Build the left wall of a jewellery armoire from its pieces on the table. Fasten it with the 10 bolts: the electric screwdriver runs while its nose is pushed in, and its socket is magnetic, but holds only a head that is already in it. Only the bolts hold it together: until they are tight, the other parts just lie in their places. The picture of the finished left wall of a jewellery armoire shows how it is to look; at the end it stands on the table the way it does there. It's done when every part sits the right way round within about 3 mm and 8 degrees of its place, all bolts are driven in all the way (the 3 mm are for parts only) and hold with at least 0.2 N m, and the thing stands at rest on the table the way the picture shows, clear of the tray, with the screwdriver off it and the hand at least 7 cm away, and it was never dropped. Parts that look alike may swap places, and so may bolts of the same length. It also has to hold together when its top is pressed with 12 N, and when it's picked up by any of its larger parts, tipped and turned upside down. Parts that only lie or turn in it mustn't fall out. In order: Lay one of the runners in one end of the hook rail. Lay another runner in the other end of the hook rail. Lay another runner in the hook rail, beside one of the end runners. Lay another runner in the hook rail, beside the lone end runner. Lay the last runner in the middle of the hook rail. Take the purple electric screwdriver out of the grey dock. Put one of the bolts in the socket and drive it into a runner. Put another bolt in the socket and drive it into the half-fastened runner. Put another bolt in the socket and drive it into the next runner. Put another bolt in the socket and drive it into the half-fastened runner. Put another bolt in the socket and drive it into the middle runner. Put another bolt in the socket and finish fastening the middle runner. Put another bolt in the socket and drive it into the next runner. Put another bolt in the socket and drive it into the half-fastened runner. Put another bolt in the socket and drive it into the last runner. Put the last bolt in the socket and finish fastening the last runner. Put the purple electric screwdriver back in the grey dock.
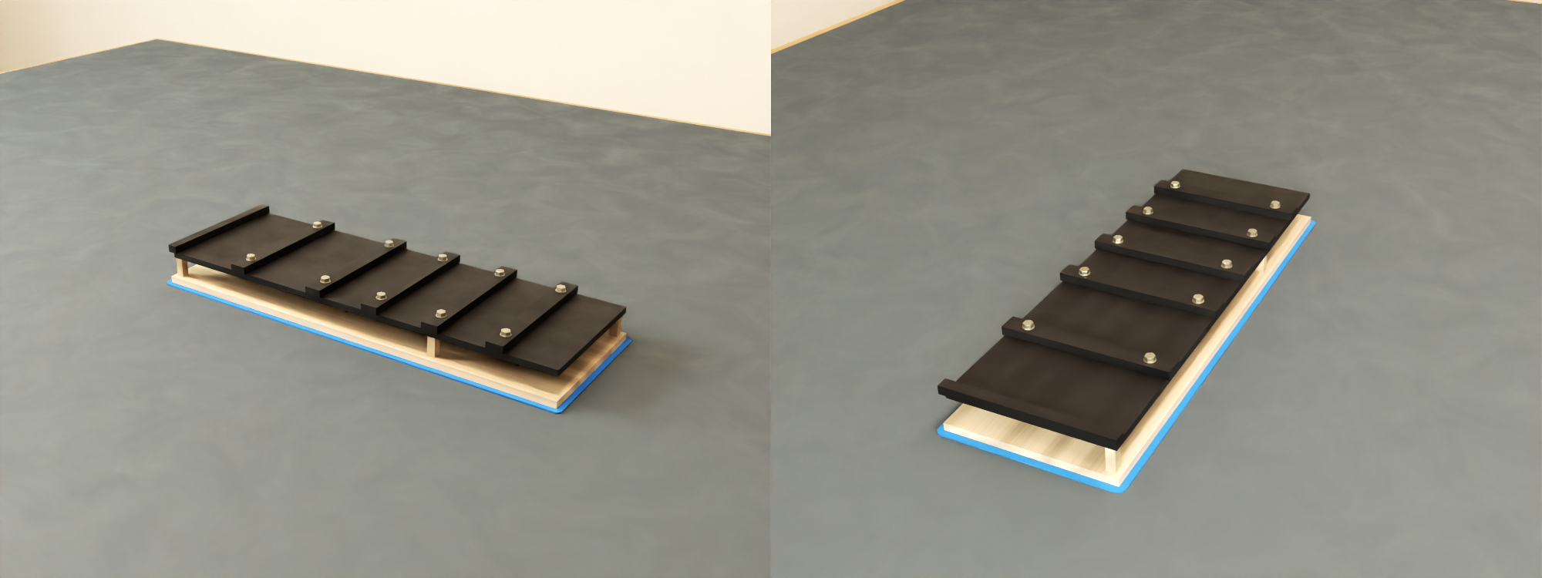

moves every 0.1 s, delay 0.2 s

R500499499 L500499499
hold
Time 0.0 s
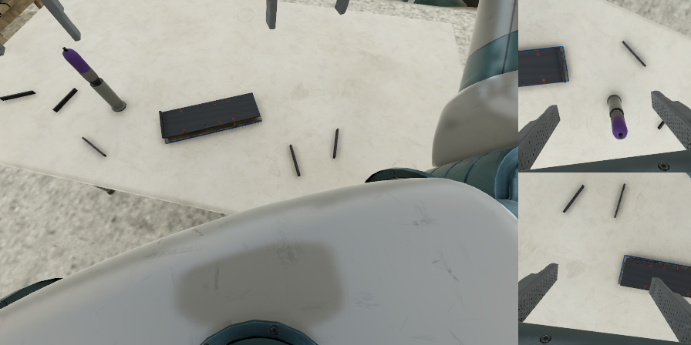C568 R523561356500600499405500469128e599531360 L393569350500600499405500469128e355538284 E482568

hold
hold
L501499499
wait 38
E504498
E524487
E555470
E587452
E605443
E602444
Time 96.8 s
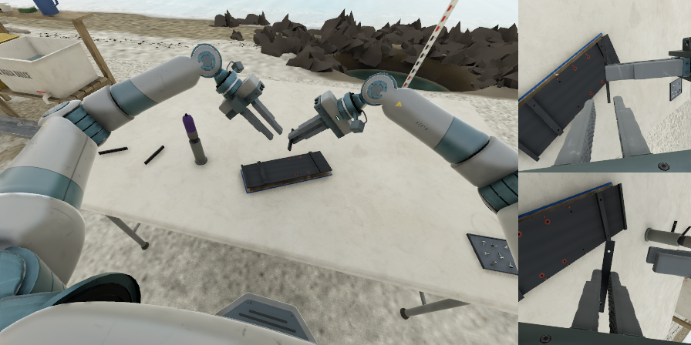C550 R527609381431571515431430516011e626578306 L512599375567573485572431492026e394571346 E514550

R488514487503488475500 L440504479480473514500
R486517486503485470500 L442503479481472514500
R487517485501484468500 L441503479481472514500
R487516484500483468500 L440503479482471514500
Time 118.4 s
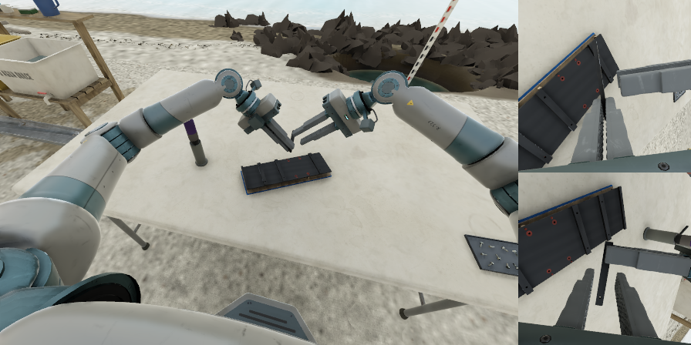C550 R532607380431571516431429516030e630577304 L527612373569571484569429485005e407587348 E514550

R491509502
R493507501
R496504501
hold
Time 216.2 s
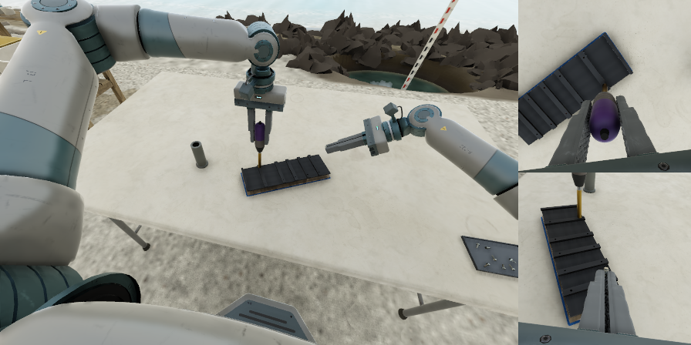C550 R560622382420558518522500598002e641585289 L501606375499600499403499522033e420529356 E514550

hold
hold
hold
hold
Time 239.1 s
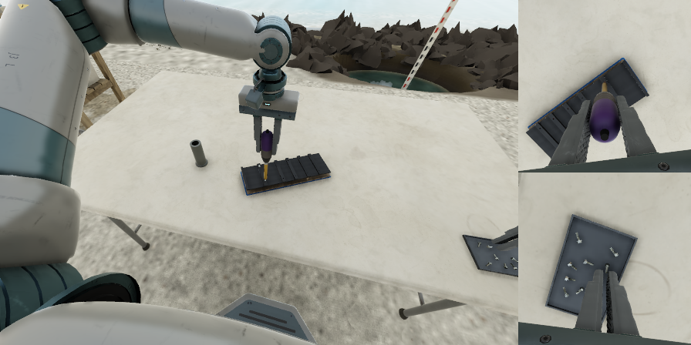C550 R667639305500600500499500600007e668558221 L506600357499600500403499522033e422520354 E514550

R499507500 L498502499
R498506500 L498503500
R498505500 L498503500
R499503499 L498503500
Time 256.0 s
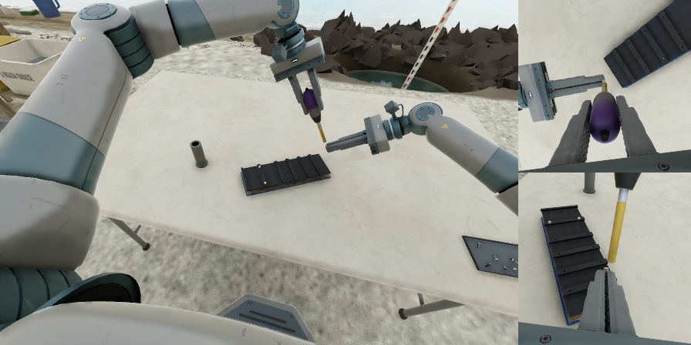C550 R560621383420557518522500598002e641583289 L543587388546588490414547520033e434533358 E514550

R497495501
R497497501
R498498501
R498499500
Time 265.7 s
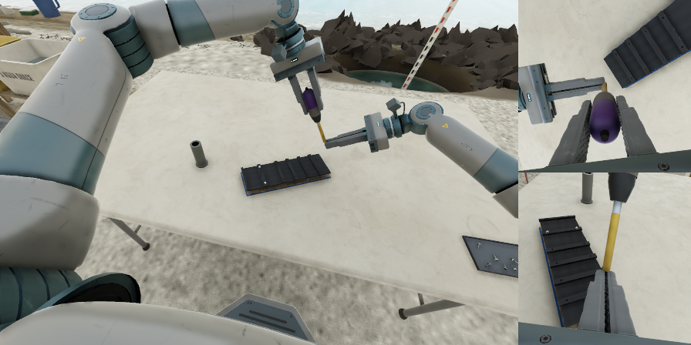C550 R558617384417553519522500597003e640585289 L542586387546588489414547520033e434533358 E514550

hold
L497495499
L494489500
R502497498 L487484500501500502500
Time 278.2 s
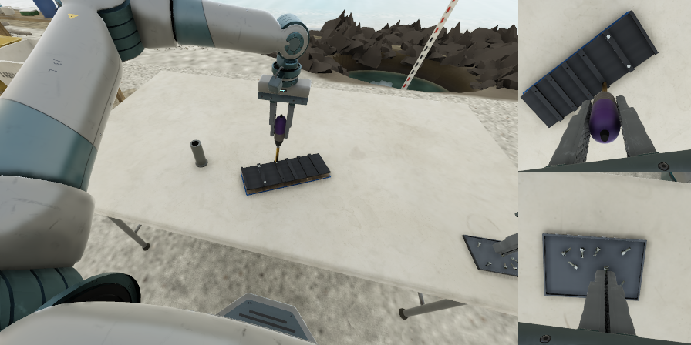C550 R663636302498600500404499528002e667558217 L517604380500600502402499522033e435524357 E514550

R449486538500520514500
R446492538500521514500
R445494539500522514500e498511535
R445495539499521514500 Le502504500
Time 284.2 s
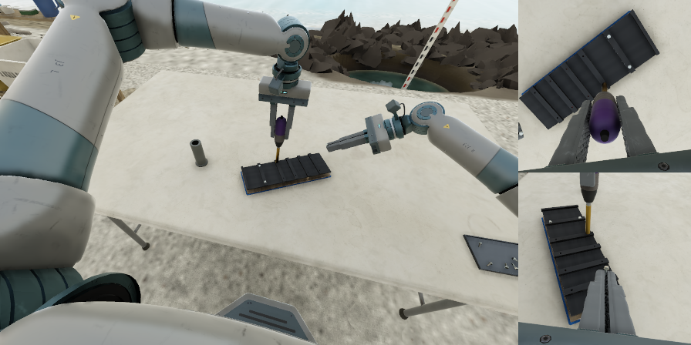C550 R560620382420557518522501597002e641584289 L517605379500600502402499522033e436524357 E514550

hold
hold
L500504499
hold
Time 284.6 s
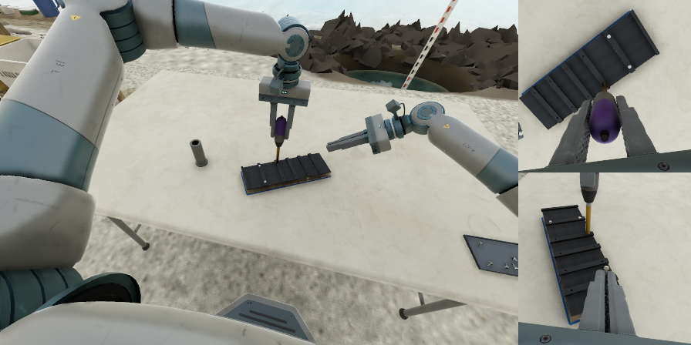C550 R560620382420557518522500597002e641584289 L517605379499600501402499522033e436524357 E514550

hold
hold
hold
hold
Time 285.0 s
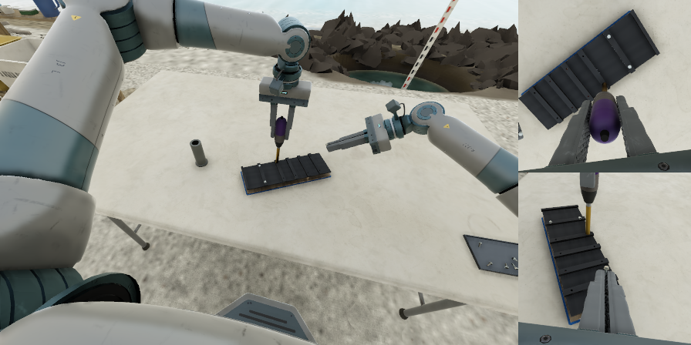C550 R560620382420557518522500597002e641584289 L517605379499600502402499522033e436524357 E514550

hold
hold
hold
hold
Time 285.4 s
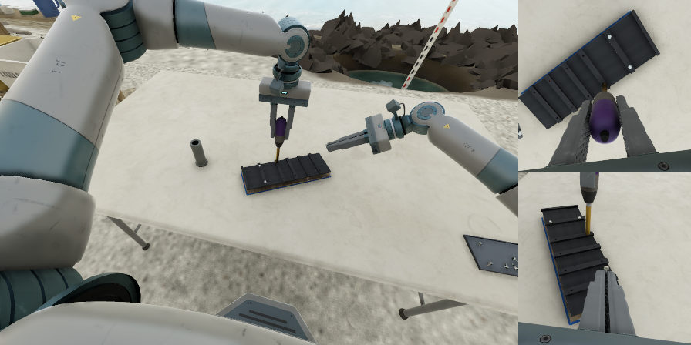C550 R560620382420557518522500597002e641584289 L517605379499600501402499521033e436524357 E514550

hold
hold
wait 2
L499502500500501499500
L495500499499501496500
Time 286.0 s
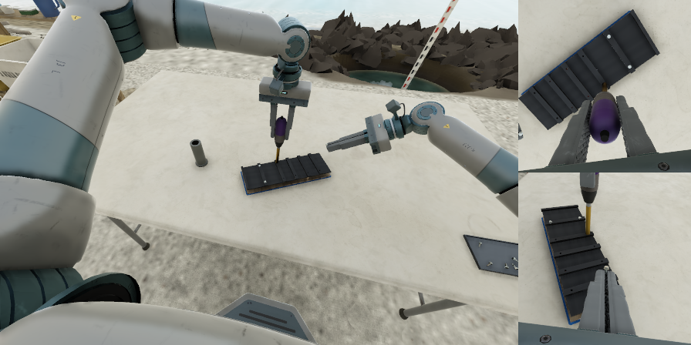C550 R560620382420557518522500597002e641584289 L517605379499600502402499522033e436524357 E514550

L491499500499500493500
L486500502498500488500e462511498
L482501503496500484500
L478503504495500481500
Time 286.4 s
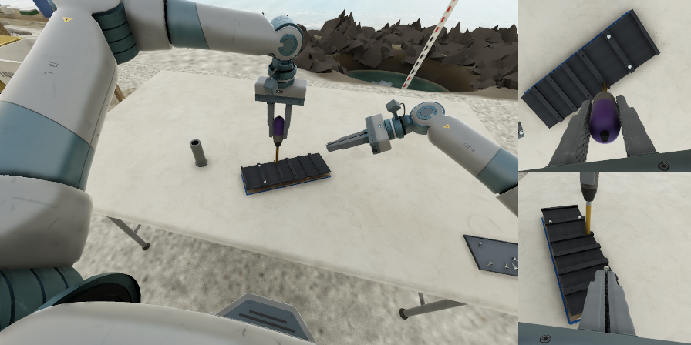C550 R560620382420557518522501597002e641584289 L516604379503600501403503522033e432525357 E514550

L477504504495500480500
L479504504495500481500
L483502503496500484500
L490495501
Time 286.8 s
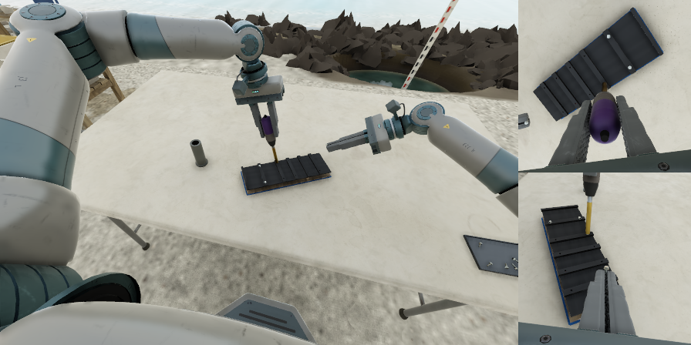C550 R560620382420557518522501597002e641584289 L509605381527596496406527522033e414532354 E514550

L497484500499500496500e492498497
L503469500
L510461502500500499500
L522461505500500498500
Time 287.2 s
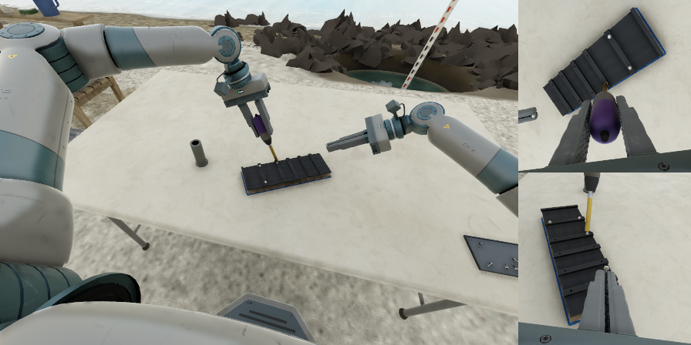C550 R560620382420557518522501597002e641584288 L506604382538592493410538520033e403538351 E514550

L535464508499500497500e532486509
L544468509499500496500
L549469508499500496500
L550468507500500496500
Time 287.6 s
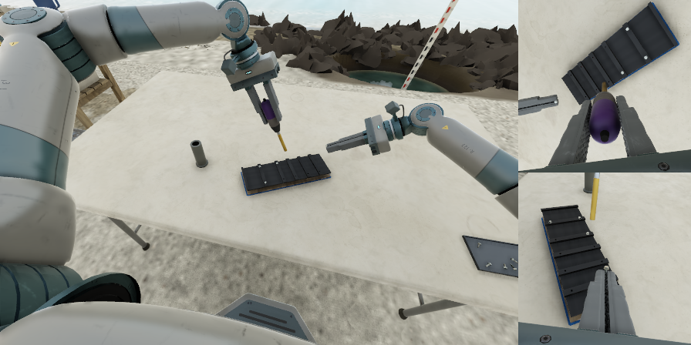C550 R560621382420557518522501597002e641584289 L514592384540591492411541520033e408533352 E514550

L549471505500500496500e545491508
L546481504500500496500
L540494502
L530508501
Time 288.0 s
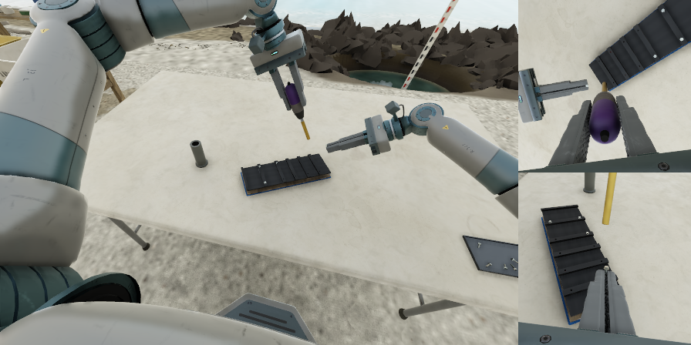C550 R560621382420557518522501597002e641584288 L531582387543590491413544520033e423529356 E514550

L520514499
L511513498
L505508497e505505501
L501503497500500499500
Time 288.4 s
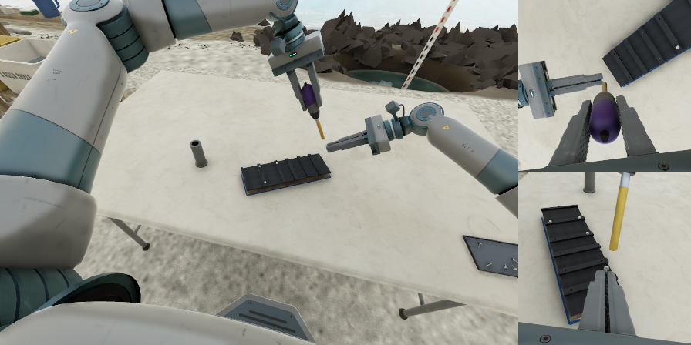C550 R560621382420557518522501597002e641584288 L541583387545589491413546520033e433530358 E514550

hold
L499499499
hold
hold
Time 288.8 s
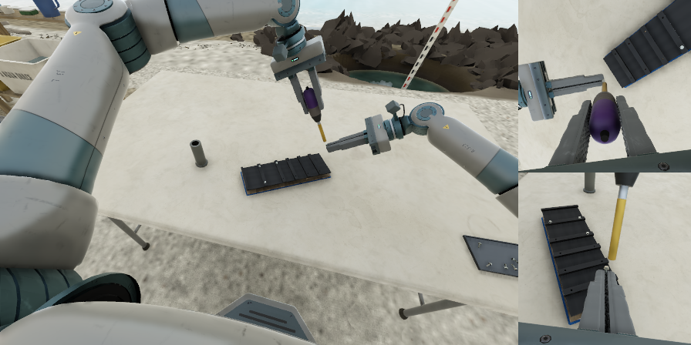C550 R560620382420557518522501597002e641584288 L543586387545589491414546520033e434530358 E514550

hold
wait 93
R499499499500500500505
R499498501
R498496503
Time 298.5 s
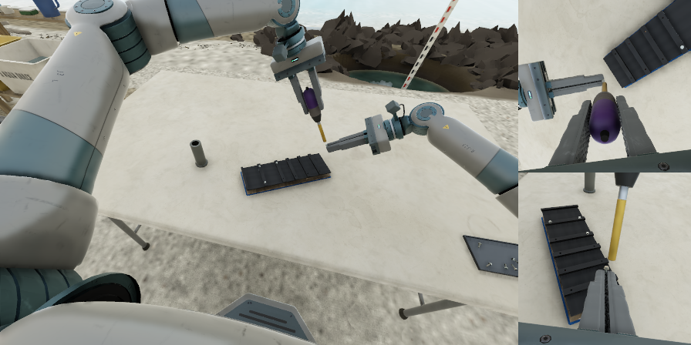C550 R560620382420557518522501597002e641584288 L543586387545589491414546520033e434530358 E514550

R497494504
R496493504
R496494502
R497495500
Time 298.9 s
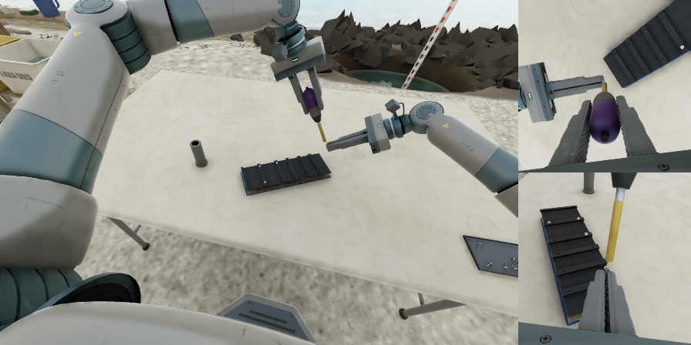C550 R560620383420557518522501598002e640584289 L543586387545589491414546520033e434530358 E514550

R497496500
hold
hold
R498498499
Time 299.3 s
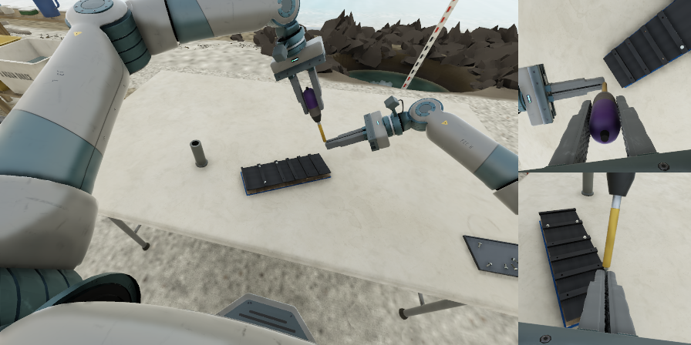C550 R559618384420557518522501597002e640583290 L543586387545589491414546520033e434530358 E514550

R498498498
R498497497
R499497497 L500499498500500499500
R500497499
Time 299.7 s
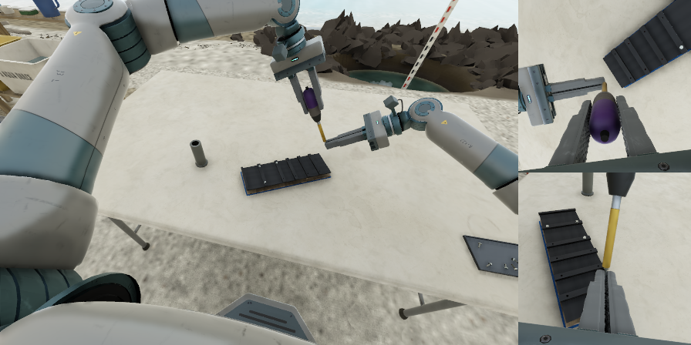C550 R559618384420557518522501597002e640583290 L542586387545589491414546520033e434530358 E514550

R500497501 L500499499
R498497502
R497497501
R495496500
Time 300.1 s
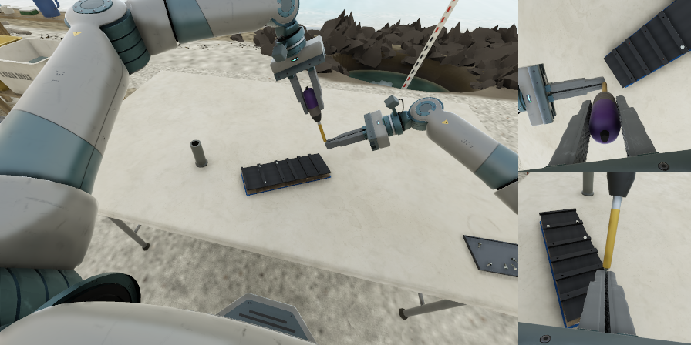C550 R559618384420557518522501598002e640583290 L543586387546588491414547520033e434530358 E514550

R495494499
R494492500
R494491500501500501500
R493491500501500501505
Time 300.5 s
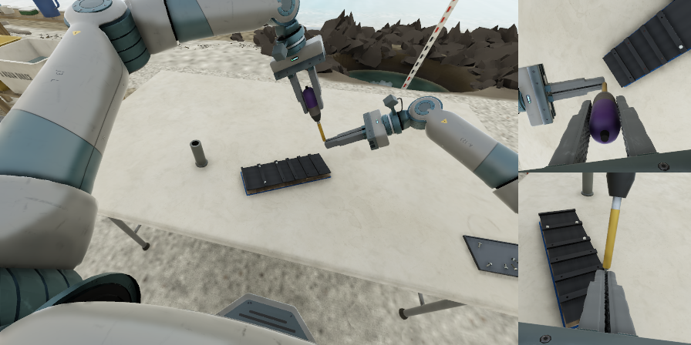C550 R558617384420558518522501597003e640583291 L542585387545589491413546520033e434530358 E514550

hold
hold
hold
hold
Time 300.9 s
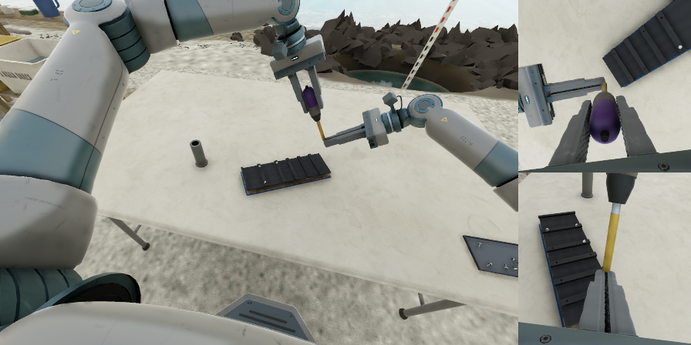C550 R557616384421558518522500597002e640582291 L542585387545589491413546520033e434530358 E514550

R498497499
R499499499
R500500498
R500501499
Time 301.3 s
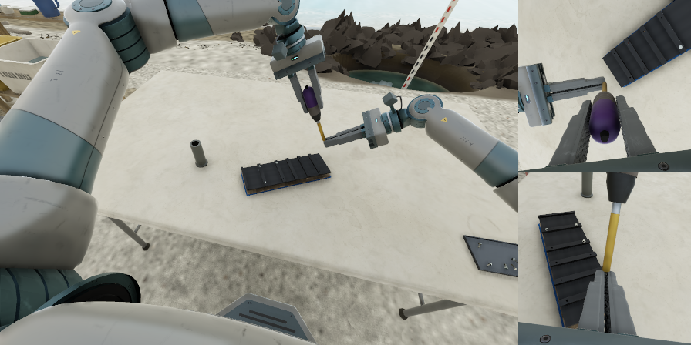C550 R557616384421558518523500597003e640582291 L542585387545589491413546520033e434530358 E514550

R500500499
hold
hold
hold
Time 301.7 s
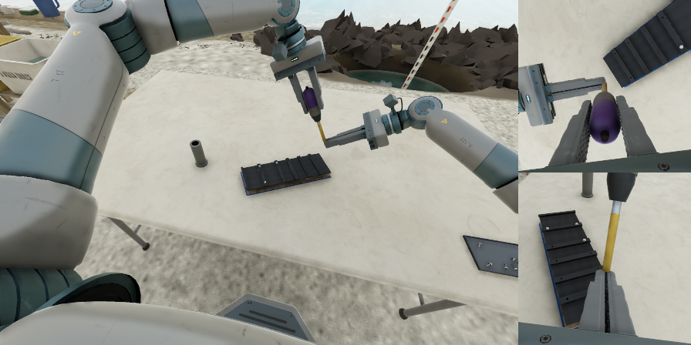C550 R558617384420557518522500597002e640583291 L542586387545589491414546520033e434530358 E514550

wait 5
R499499499500500500514
R499499499500500500509
hold
hold
L497495499
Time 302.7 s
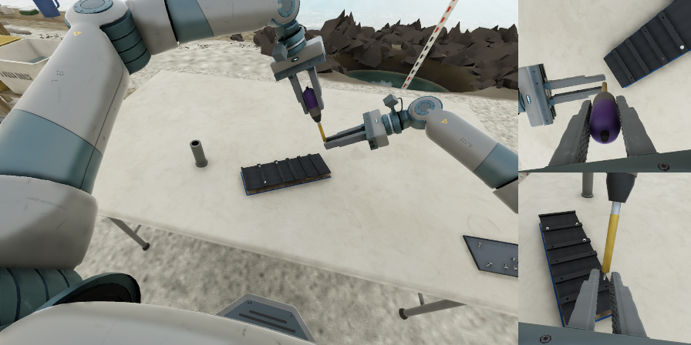C550 R558617384420557518522500597016e640583291 L543586387546589491414546520033e434531358 E514550

L495489500
R502497498 L489484498500500501500
R507492496 L483480494501500504500
R517487493499501500504 L477485485502500509500
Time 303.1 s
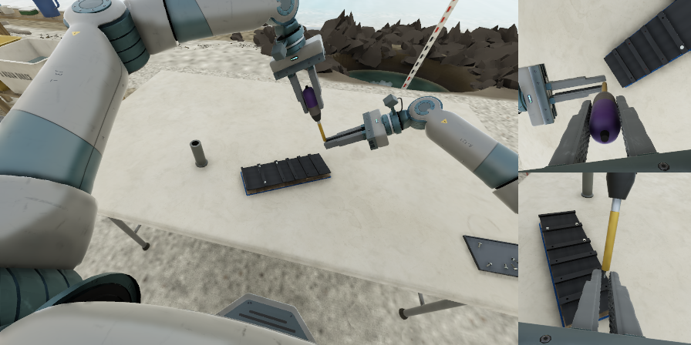C550 R558617384420557518522500597011e640583291 L542584387546588491414547520033e433530358 E514550

R528483488495503499500 L475495475504500514500e499475493
R539486480489508497500 L475506467504500517500
R546495469481513494500 L476511463505500519500
R549504461476519492503 L475512462504500520500
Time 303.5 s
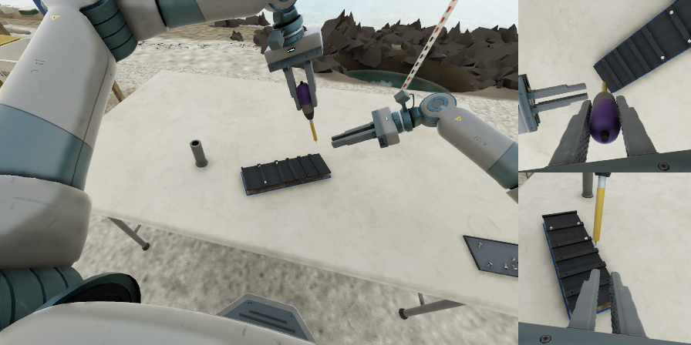C550 R563614382420558518524502597015e643581288 L536581383538592493410538521033e431524356 E514550

R550508457473522491500e526473467 L475513462504500520500e516477494
R549510456472524490504 L477518465504500518500
R546510456473525490500 L481524471503500514500
R545512456474527490500 L487529480502500510500
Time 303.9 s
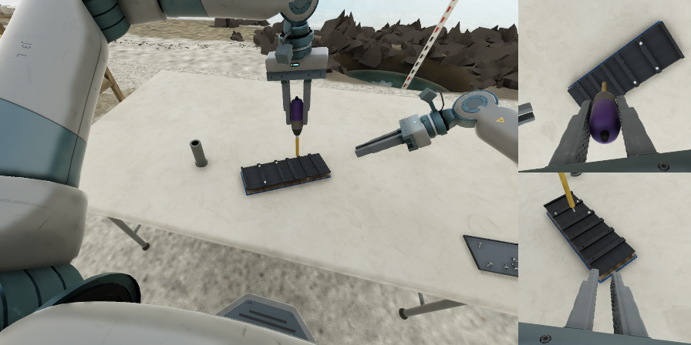C550 R582614369431570517547526585022e652573277 L526586369512599499403512522033e434515354 E514550

R547512456475528489500 L492530489
R549511457476529489506 L496524495500500503500
R550511458478529488500 L498517498
R550510458480530488503 L498509499
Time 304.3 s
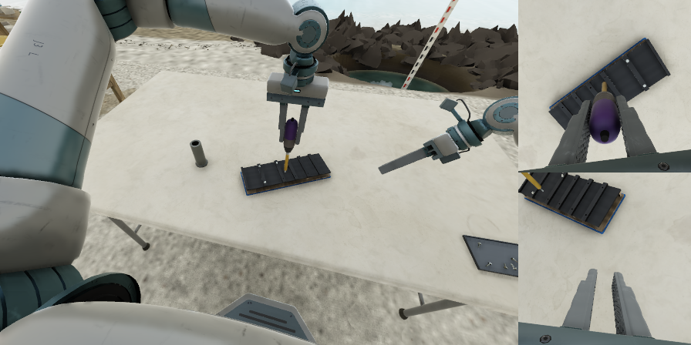C550 R598619354445583513574540554028e659565265 L522596363501600501402500522033e438514354 E514550

R550509456481531488500
R550509455483532488503
R550510455484533487500e508488467 L499498499
R550510456485533487503 Le502499499
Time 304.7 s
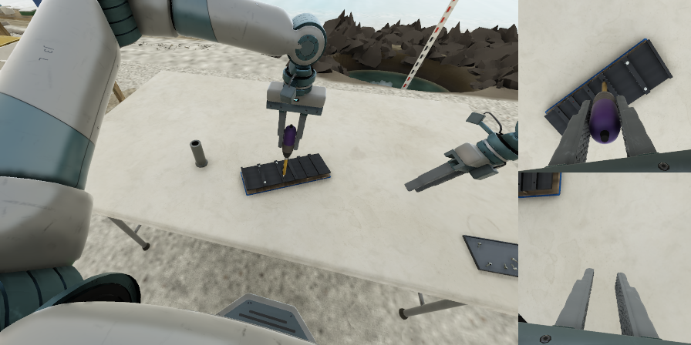C550 R614622341460591510591538518031e664560252 L522600363500600501403500522033e438517355 E514550

R549509457487534486500
R548508456489534486503
R548508455491534486500
R545509458493531487500
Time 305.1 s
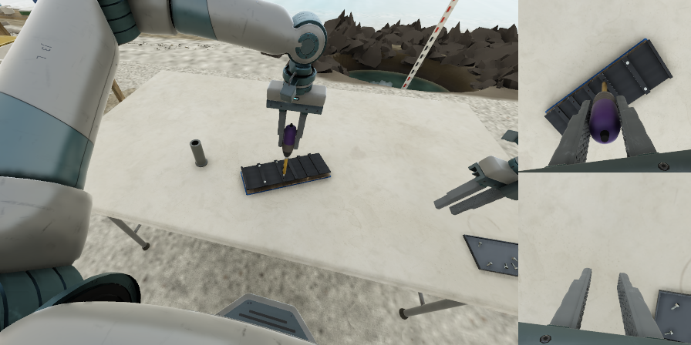C550 R632625326478597505594523474037e667556239 L522599363500600501403500522033e438516355 E514550

R540512463494526488500
R532515471496519491500
R524519478498512494500
R516519485499506497505
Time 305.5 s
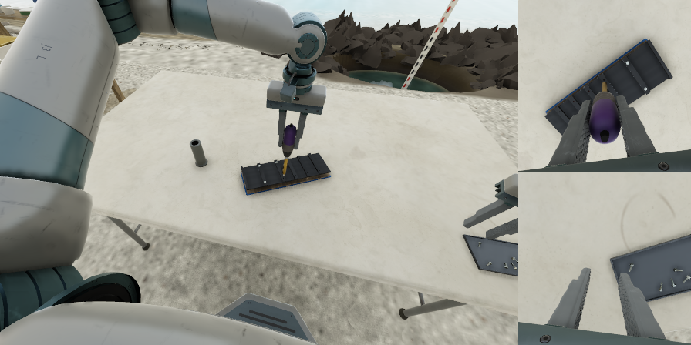C550 R650630311496600501578504437040e668555227 L522599363500600501403500522033e438516355 E514550

R509516490
R504510494500500499497
hold
hold
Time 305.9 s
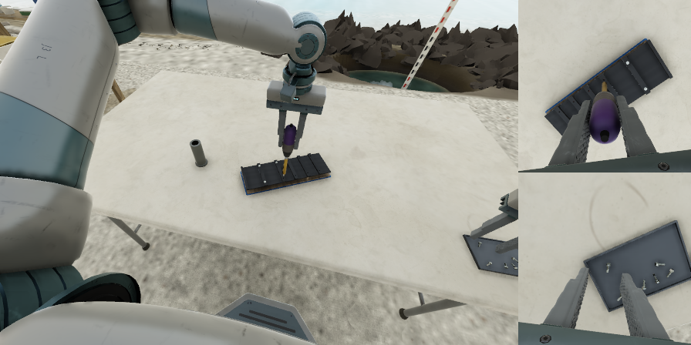C550 R655636306500600500572500431045e668556222 L522600363500600501403500522033e438516355 E514550

R499499500500500500500
hold
hold
hold
hold
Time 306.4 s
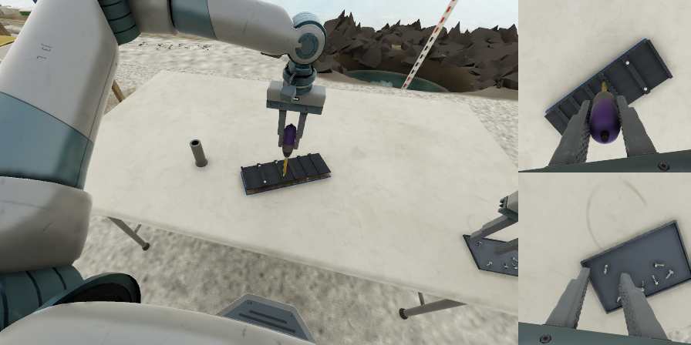C550 R656637305500600500572500431042e668556222 L522600363500600501403500522033e438516355 E514550

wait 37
R499499498500500500466 L499499498
R498501498500499500500 L499500497
R498503497 L498501495
R498505498500499500500 L498502495
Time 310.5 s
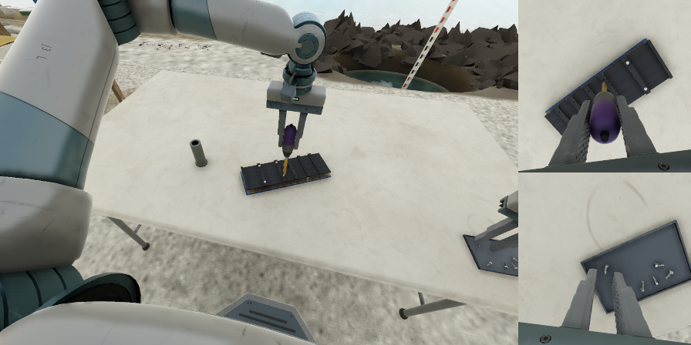C550 R656638305500600500572500431008e668556222 L522600363500600501403500522033e438516355 E514550

R499506498 L498502496
R499506499 L498502498
R499506499 L498502499
R498506499 L498502500
